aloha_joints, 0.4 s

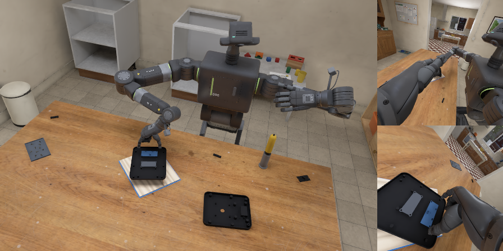R joints 85 56 -97 128 55 -112 142, 379 -295 116, 0 0 -100, 32 -95 0, 61, tips 15 -5 124, 15 98 125, 6 43 74, -10 40 66, -21 39 59. L joints 92 80 -52 104 159 -89 4, 270 260 478, -56 -52 -64, -56 81 -18, 0, tips 65 -96 80, 23 -80 105, 4 -84 111, -13 -78 106, -32 -68 91. Torso joints 269. Base. Camera 1323 106 1126, -75 -17 -65, -27 96 7
[1.612, 1.392, -0.915, 1.810, 2.774, -1.554, 0.078, 0.00, 0.065, -0.096, 0.080, 0.023, -0.080, 0.105, 0.004, -0.084, 0.111, -0.013, -0.078, 0.106, -0.032, -0.068, 0.091, 1.486, 0.973, -1.688, 2.234, 0.968, -1.959, 2.470, 0.64, 0.015, -0.005, 0.124, 0.015, 0.098, 0.125, 0.006, 0.043, 0.074, -0.010, 0.040, 0.066, -0.021, 0.039, 0.059, 0.269, 0.000, 0.000, 0.000]

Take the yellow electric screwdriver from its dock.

[1.398, 1.466, -0.749, 1.874, 2.886, -1.498, 0.127, 0.00, 0.065, -0.096, 0.080, 0.023, -0.081, 0.105, 0.004, -0.084, 0.111, -0.013, -0.078, 0.106, -0.032, -0.068, 0.092, 1.506, 0.977, -1.685, 2.245, 0.983, -1.969, 2.472, 0.64, 0.015, -0.005, 0.124, 0.015, 0.098, 0.125, 0.006, 0.043, 0.074, -0.010, 0.040, 0.066, -0.021, 0.039, 0.060, 0.263, 0.000, 0.000, 0.000]
